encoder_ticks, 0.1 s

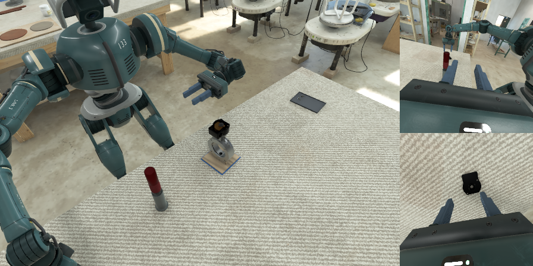R joints 95 40 -123 45 -65 73 -118, 589 -429 98, 0 1 -100, -88 -48 0, 62. L joints 34 49 -21 107 -48 66 -59, 428 131 316, 0 -100 -9, -100 0 0, 40. Torso joints 359. Base. Camera 974 -238 836, -56 40 -73, 63 78 -5
3134,2498,648,2561,1309,2874,700,62,2438,2607,1804,3262,1506,2800,1381,40,359,0,0,2048

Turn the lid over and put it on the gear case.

3135,2497,647,2562,1309,2874,702,62,2437,2607,1804,3261,1507,2801,1380,40,359,0,-19,2048
